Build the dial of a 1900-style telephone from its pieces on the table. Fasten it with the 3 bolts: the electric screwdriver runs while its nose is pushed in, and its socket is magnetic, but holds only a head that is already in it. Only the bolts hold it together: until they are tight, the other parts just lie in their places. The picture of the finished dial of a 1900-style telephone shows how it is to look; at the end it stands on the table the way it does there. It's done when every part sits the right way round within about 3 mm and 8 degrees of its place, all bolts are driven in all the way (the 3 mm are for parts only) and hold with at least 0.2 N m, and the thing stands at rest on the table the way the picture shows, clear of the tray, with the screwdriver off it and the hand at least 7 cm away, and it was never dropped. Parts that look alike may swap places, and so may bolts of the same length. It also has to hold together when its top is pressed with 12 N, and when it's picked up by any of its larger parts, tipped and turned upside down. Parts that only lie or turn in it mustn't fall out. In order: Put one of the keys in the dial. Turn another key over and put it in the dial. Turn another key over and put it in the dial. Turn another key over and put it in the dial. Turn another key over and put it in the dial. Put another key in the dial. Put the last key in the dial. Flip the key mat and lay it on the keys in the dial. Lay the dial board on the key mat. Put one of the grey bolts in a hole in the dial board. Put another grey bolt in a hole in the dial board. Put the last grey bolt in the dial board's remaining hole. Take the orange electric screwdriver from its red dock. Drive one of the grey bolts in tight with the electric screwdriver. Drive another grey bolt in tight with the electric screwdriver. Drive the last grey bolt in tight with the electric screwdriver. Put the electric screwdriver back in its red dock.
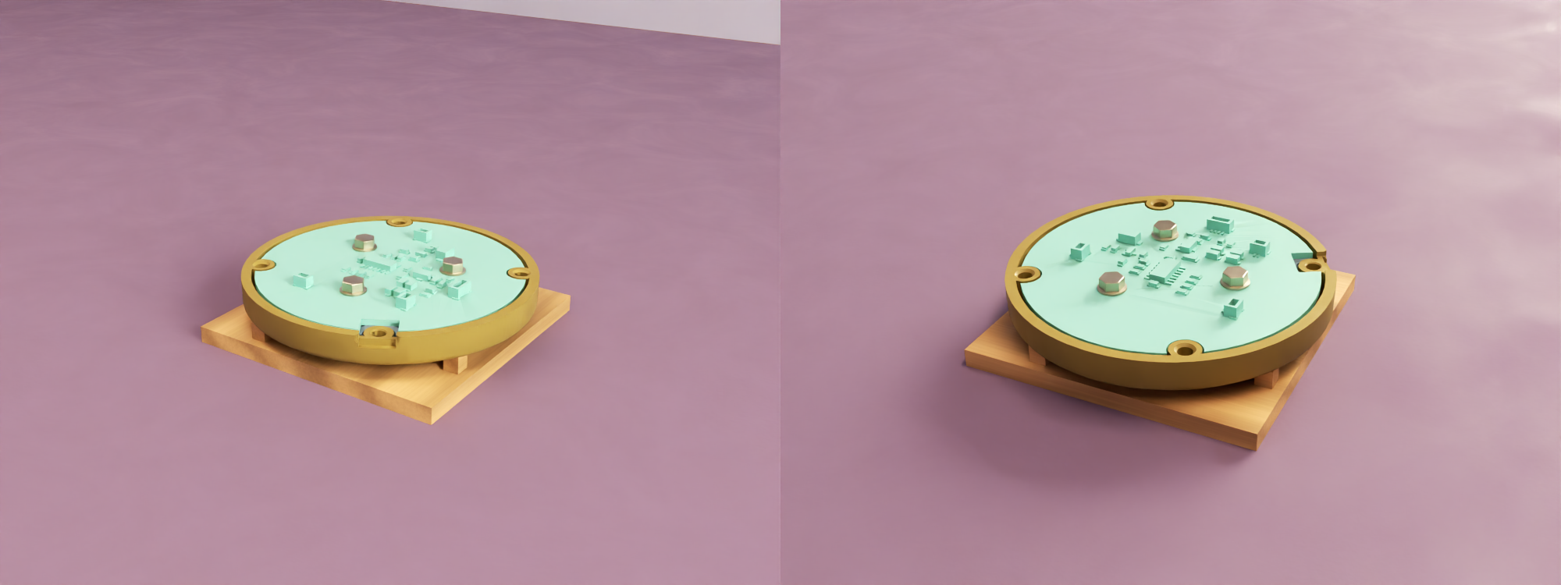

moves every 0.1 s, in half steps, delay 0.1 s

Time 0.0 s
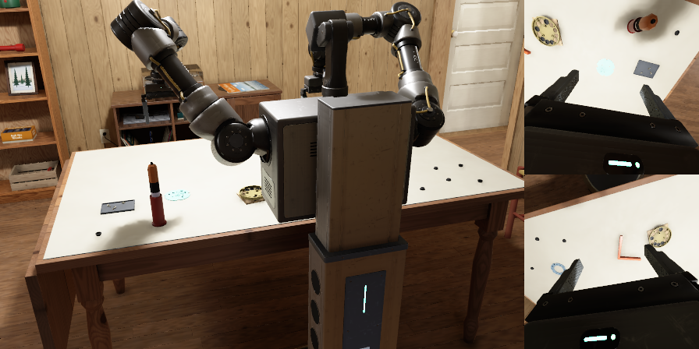C523 R547611628500600500403500475110e608542639 L420612625500600500403500475110e422531561

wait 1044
R504500500 L504500504 B500500492
R516500501500504500500 L516500519500504500500e498512520 B500500475
R536500501500510500500 L536500543500510500500e494528549 B500500457
R550500500500514500500 L553498560500514500500e494544569 B500500446
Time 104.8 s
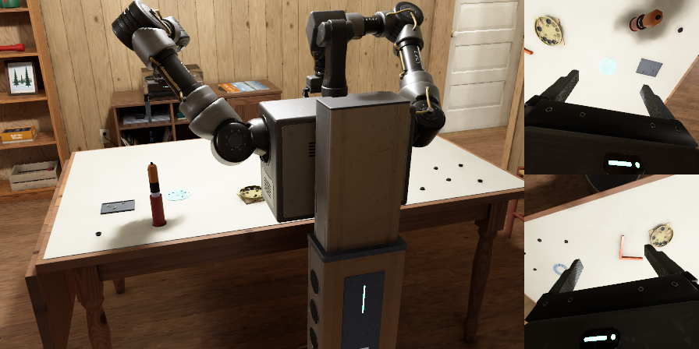C523 R550611627501600500402501479110e612542638 L424612629500600500402500478110e423531566

R548500498500514502500 L553498556500514502500e498546568 B500500444
R528500496 L532500527 B500500452
R496498496500500500500 L496500496500500500500e500498500 B500500467
R466498501500492498500 L459500467500492498500e491476461 B502500486
